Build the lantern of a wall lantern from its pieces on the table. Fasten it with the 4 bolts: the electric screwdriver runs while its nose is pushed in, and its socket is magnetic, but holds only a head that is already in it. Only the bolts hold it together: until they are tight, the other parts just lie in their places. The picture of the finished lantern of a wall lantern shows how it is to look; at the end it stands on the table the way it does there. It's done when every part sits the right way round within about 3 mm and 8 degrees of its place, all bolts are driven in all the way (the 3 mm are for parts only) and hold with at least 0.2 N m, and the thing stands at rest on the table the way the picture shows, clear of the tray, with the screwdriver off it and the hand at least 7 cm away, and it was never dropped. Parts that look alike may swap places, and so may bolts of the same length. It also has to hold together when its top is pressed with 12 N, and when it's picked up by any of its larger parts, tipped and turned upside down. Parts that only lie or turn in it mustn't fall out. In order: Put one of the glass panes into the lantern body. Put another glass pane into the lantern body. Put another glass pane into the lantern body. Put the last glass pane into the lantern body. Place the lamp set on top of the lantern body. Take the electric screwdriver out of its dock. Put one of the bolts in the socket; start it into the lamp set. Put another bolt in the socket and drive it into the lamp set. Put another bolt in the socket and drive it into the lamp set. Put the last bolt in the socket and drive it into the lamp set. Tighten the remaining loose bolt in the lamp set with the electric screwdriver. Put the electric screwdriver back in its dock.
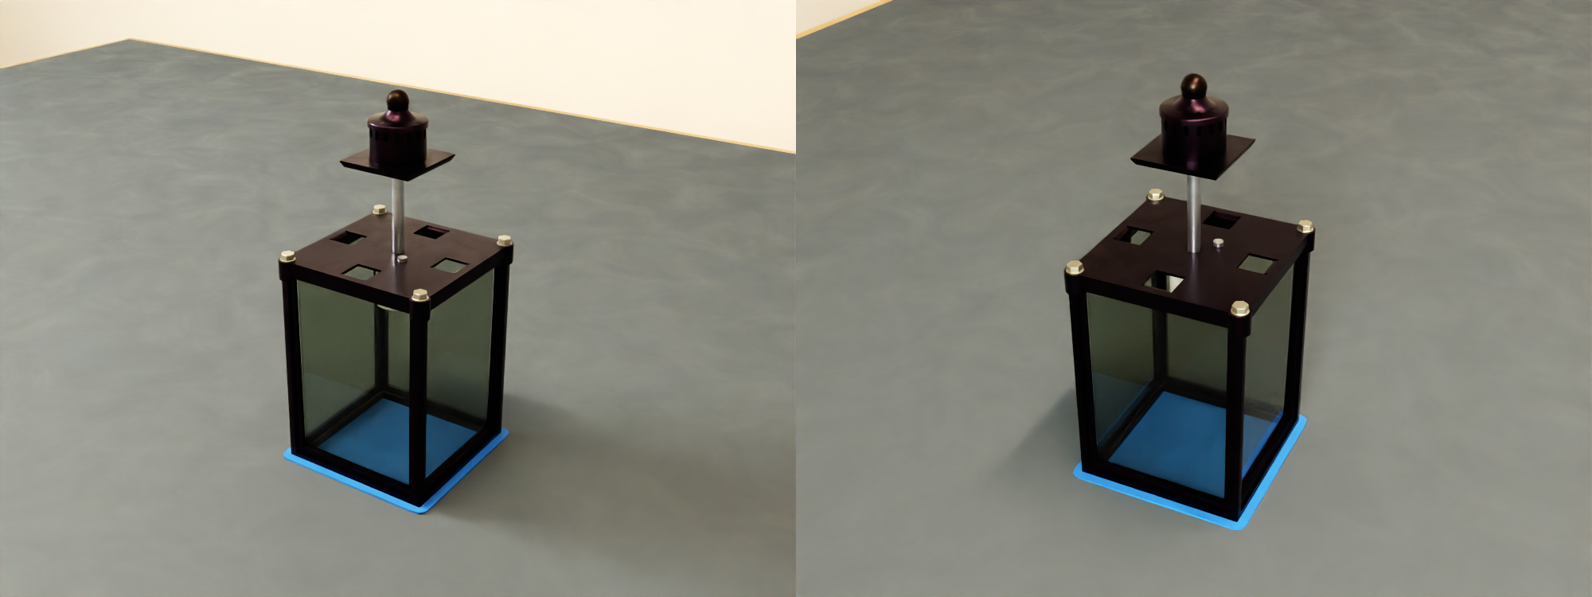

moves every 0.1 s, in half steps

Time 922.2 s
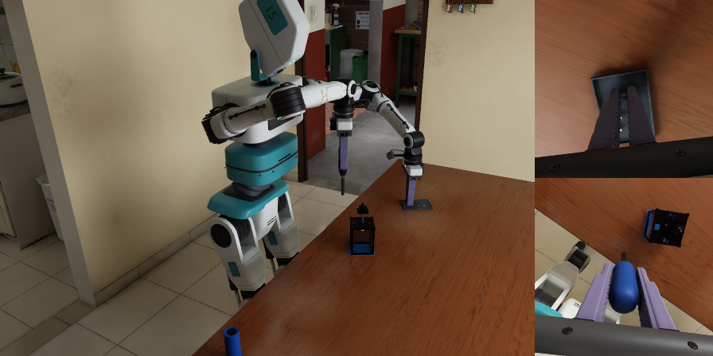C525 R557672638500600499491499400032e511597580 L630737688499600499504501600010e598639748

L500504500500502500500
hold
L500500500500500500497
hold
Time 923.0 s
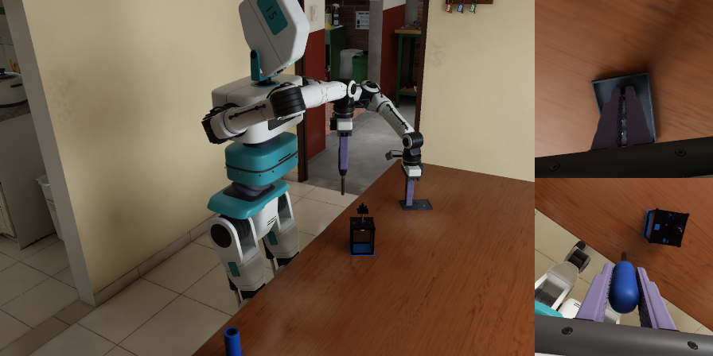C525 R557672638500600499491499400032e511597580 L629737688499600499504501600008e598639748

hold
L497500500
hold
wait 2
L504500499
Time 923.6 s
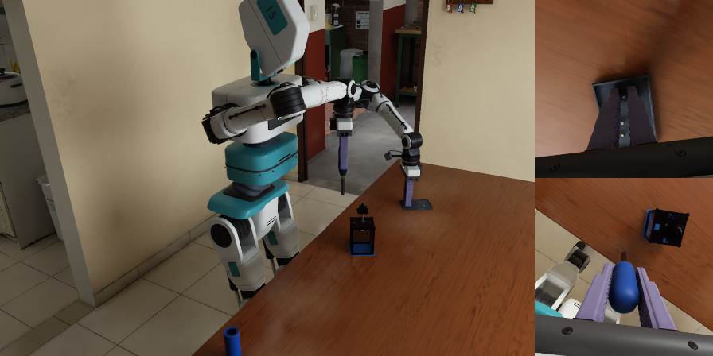C525 R557672638500600499491499400032e511597580 L628738688499600499504501600011e598639749

L512500499
L516500499
L519498499
L514498500
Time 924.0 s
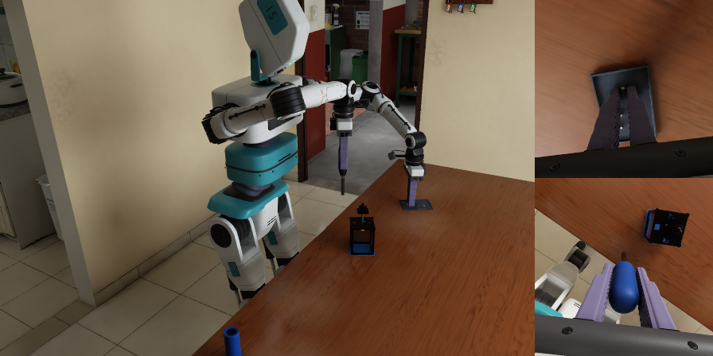C525 R557672638500600499491499400032e511597580 L632737688499600499504501600011e598640747

L507500500
hold
hold
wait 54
L500504500502498499500
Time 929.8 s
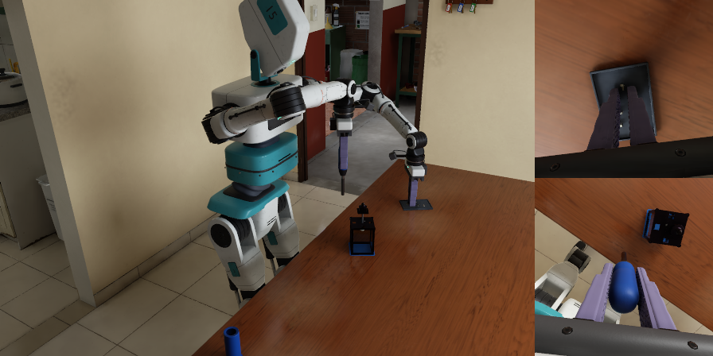C525 R557672638500600499491499400032e511597580 L632737688499600499504501600011e598640747

L500506500502496499496
hold
L500504500500500500496
hold
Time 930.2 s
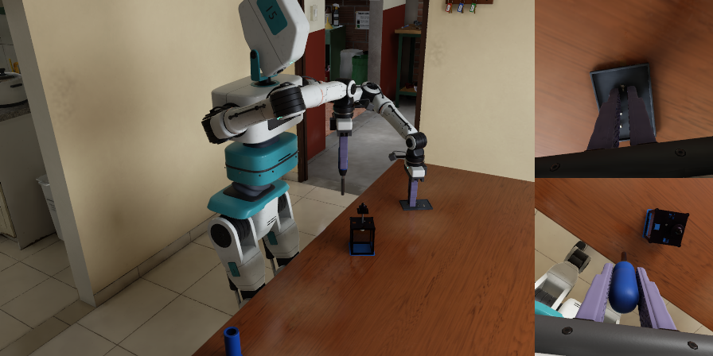C525 R557672638500600499491499400032e511597580 L632738688499600500503500600011e598640746

hold
L500504503500500500497
hold
hold
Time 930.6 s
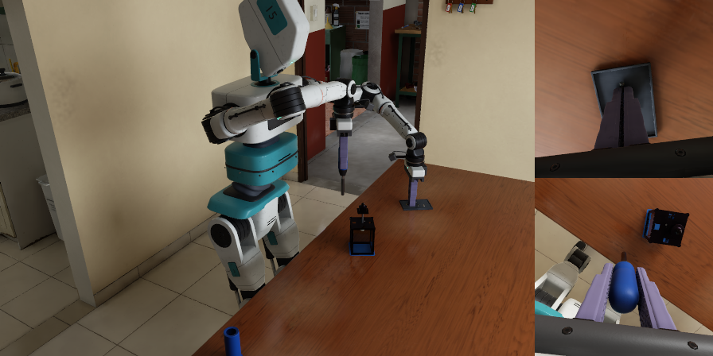C525 R557672638500600499491499400032e511597580 L632738687499600499503501600002e598640746

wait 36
L500498503
L500490503
L500478500
L500468500
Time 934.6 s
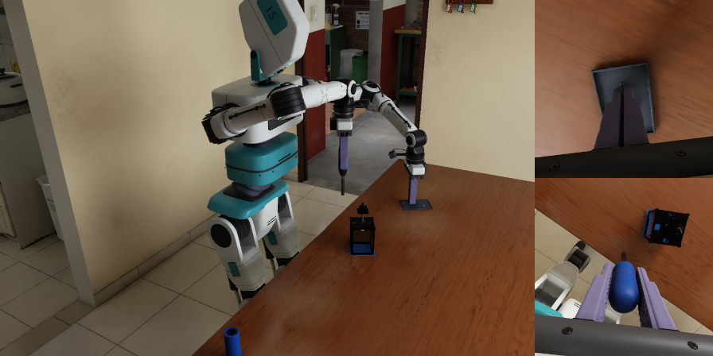C525 R557672638500600499491499400032e511597580 L632735688500600500503500600002e598639747

L490464492497494502500
L476466480493484507500
L459478463488472511500
L441498446483460517500e497504507
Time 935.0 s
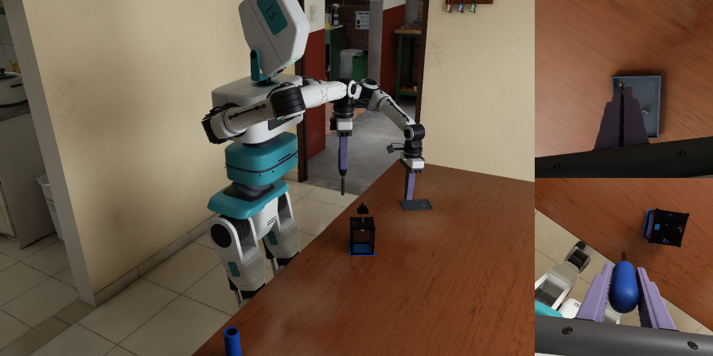C525 R557672638500600499491499400032e511597580 L625729682494600492486507599002e598637750

L429510433476454522500
L426510425473452524500
L427506419471452525500
L430504417469454526500e495518506
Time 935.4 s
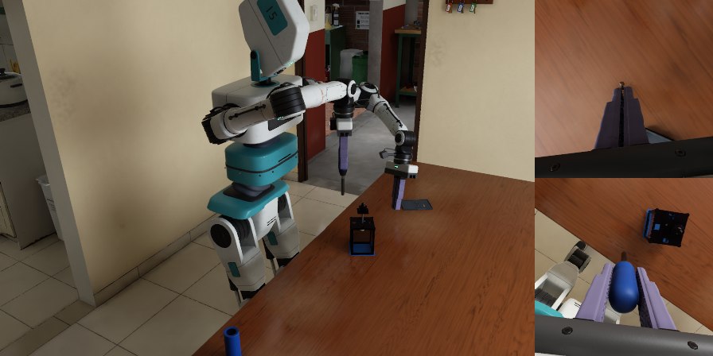C525 R557672638500600499491499400032e510597580 L609731665484594469450520584002e596641751

L433502418469456529500
L432498416469458529500
L428492418467460530500
L428482421464460532500
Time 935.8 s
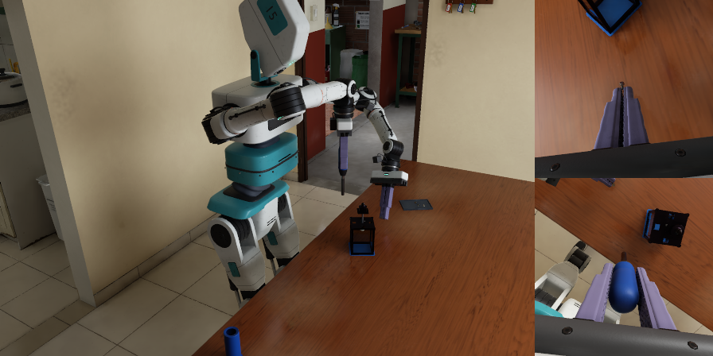C525 R557672638500600499491499400032e510597580 L594730646478578442422522558002e595647752

L428474428462464534500
L427466437461468535500
L430458456461474535500
L439454479463480531500e460544540
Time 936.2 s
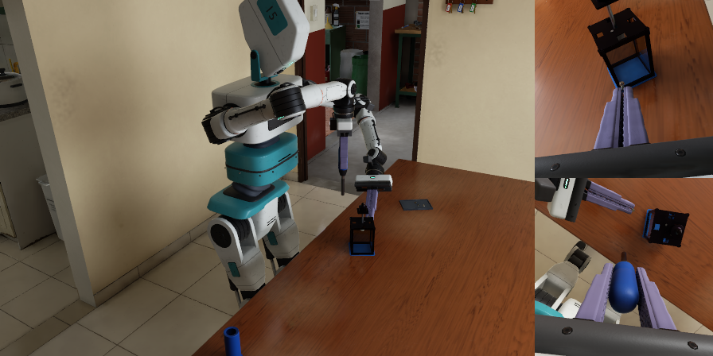C525 R557672638500600499491499400032e510597580 L579722635477553418407512534002e590655757

L445454494463486528500
L447452518468494525500
L451450542470500521500
L456452553474504516500
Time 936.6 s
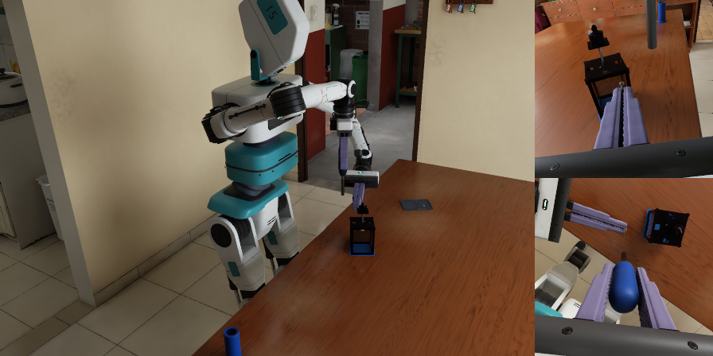C525 R557672638500600499491499400032e511597580 L568711640474529408404502528002e577664769

L462458554479506512500e440514554
L468472527486506508500
L470490489492506503500
L476500466496504501500
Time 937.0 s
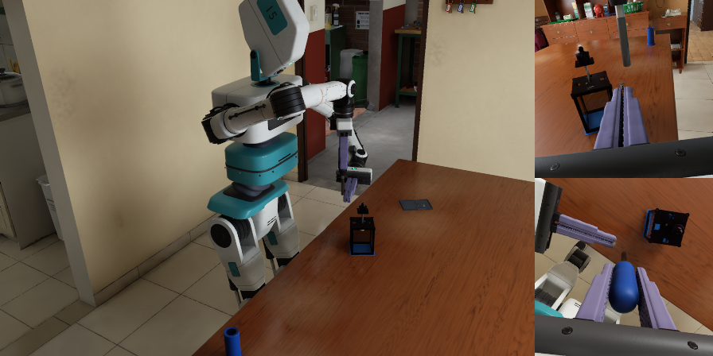C525 R557672638500600499491499400032e510597580 L561707643469519407405500532002e569668776

L485506464
L494504477
L497502492
hold
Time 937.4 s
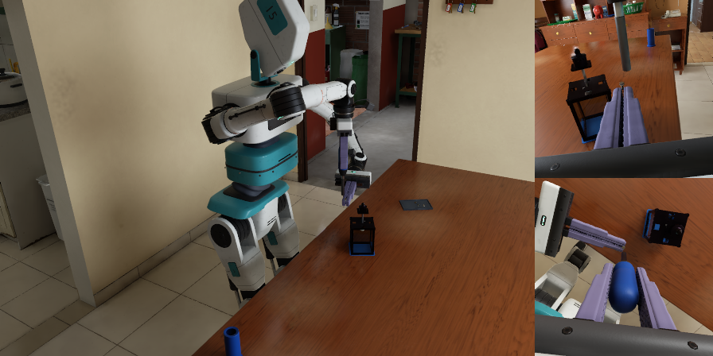C525 R557672638500600499491499400032e511597580 L559707639469518407405500532002e570671772

hold
L500500500
hold
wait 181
R506504501
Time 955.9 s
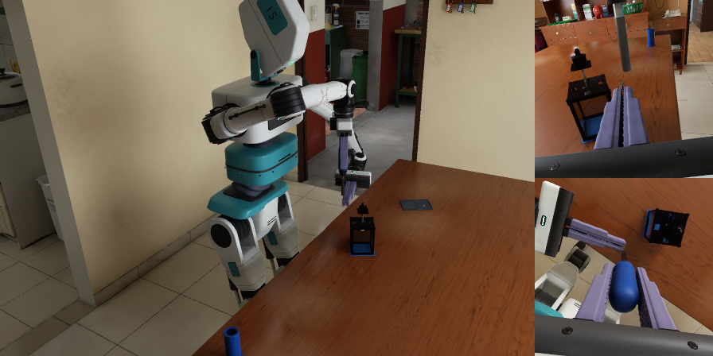C525 R557672638500600499491499400032e510597580 L559707639469519407405500532002e570671772

R513512501
R513516501
R508512501
R503508500
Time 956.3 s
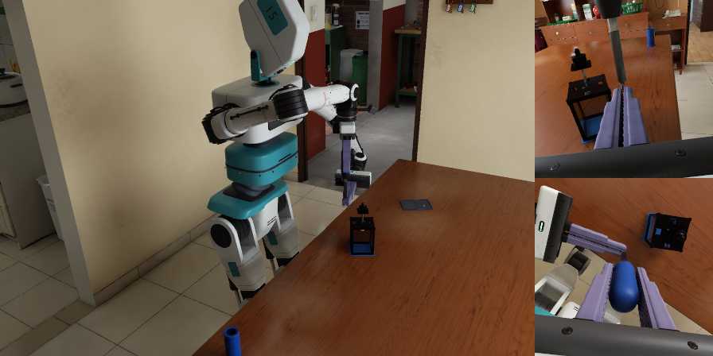C525 R560675638500600499491499400032e512599581 L559707639469519407405500532002e570671772

R500508500
R500508500
R500508497
R499510498
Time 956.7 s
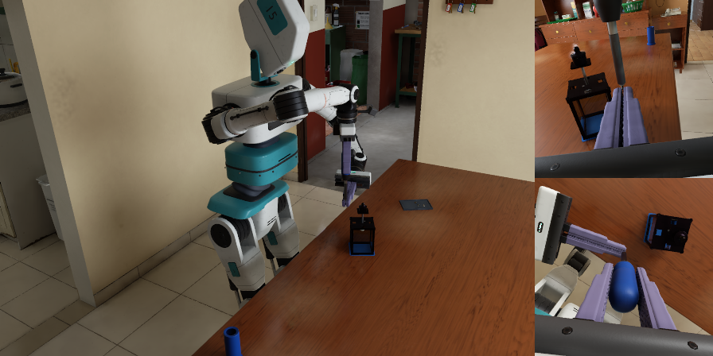C525 R560677638500600500491500400032e512600581 L560708639469519407405500531002e570671772

R499512498
R500514500
R500514500
R500512500
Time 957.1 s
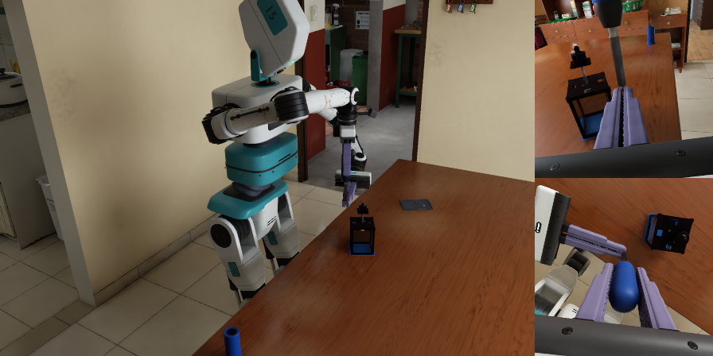C525 R560678638500600499491499400032e513601581 L560708639469520407405500531002e570671771

hold
R497508500
hold
R500502500
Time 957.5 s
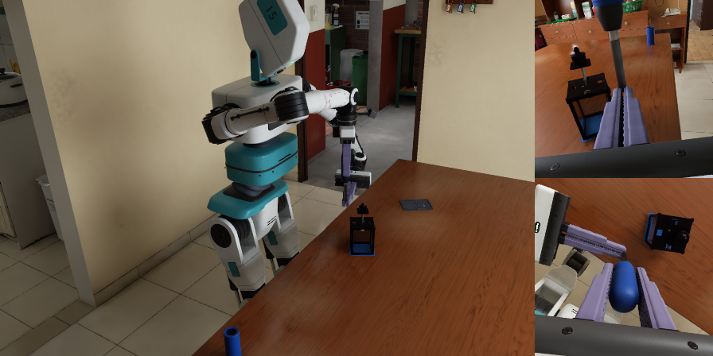C525 R560678638500600499491499400032e513601581 L559708639469519407405500532002e570671771

R500496500
R500496500
hold
hold
hold
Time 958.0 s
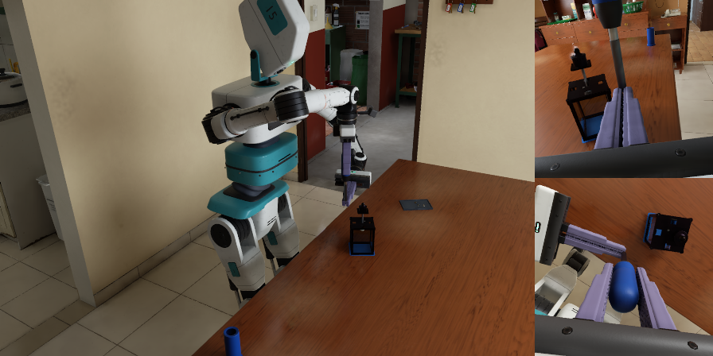C525 R560678638500600499491499400032e513600581 L559708639469519407405500532001e570671771

hold
hold
hold
hold
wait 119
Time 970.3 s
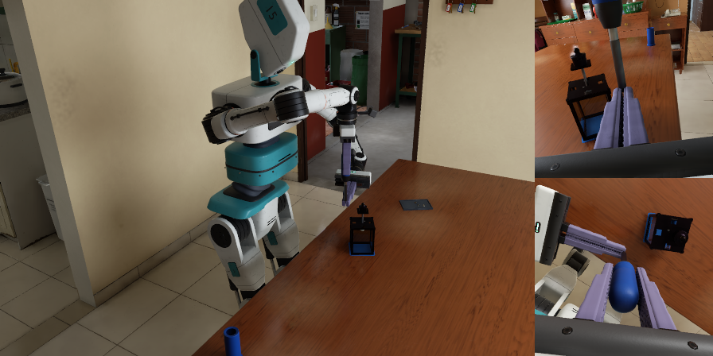C525 R560678638500600499491499400032e513600581 L559708639469519407405500532002e570671772

L500498500500500500514
hold
hold
hold
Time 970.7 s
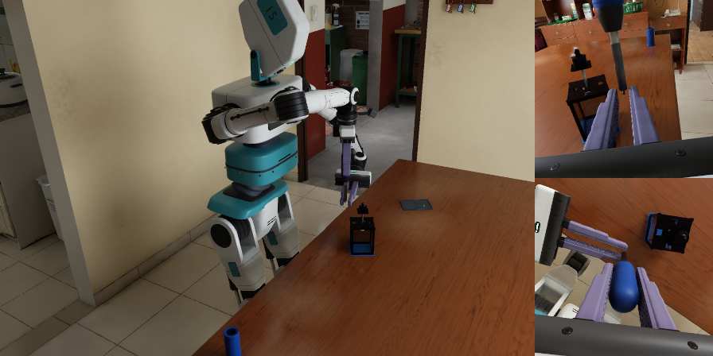C525 R560678638500600499491499400032e513600581 L559707639469519407405500532016e570671772

hold
hold
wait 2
R500494500 L501500509
R501484502 L506496523
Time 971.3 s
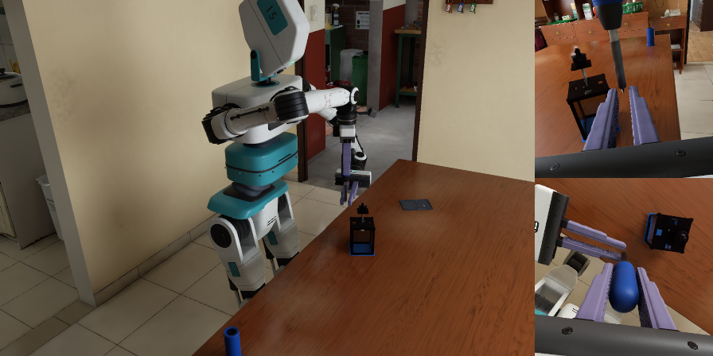C525 R560677638500600499491499400032e513600581 L560707640469519407405500532016e570670772

R501478502 L511494529498506497500
R500478500 L513498525493514490500
R500486490 L514504520491524480500
R501494480 L514506512488532472500
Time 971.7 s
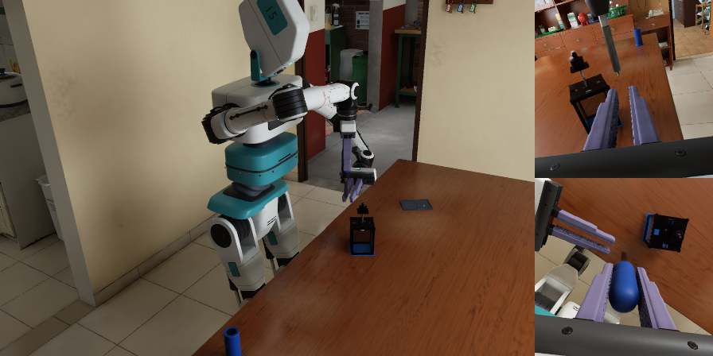C525 R560674637500600499491499400032e512599581 L563707646458518411411512544016e570669773

R502502467 L515508511486538466500
R502508454 L518512512485542461500
R504510446501500502500 L522514514484542460500
R505510448 L525514514485542457500
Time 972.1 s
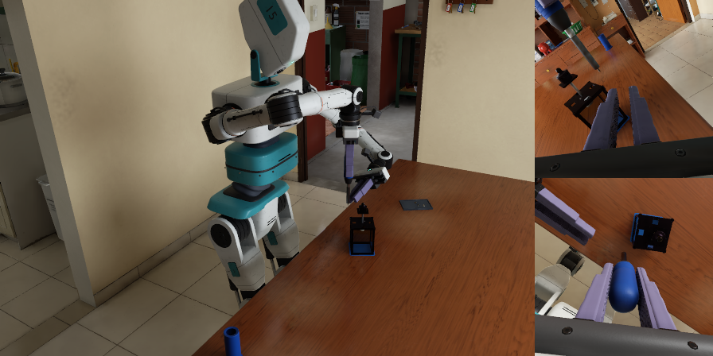C525 R561676626499600500491500400032e508601575 L567710649439524425436542565016e575672764

R506514459 L529516517486542456500
R503520476 L533516519487542458500
R502526489 L536516521487542458500
R500528497 L538514523489542456500
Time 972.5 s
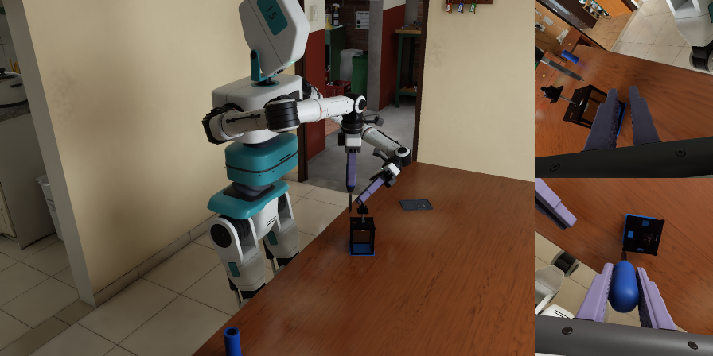C525 R561681622499600500491500400032e506604572 L575713653427539444477564574016e582672753

R499520498 L540514526489542456500
L543516526489544459500
L545516527490546461500
L548514527488548462500
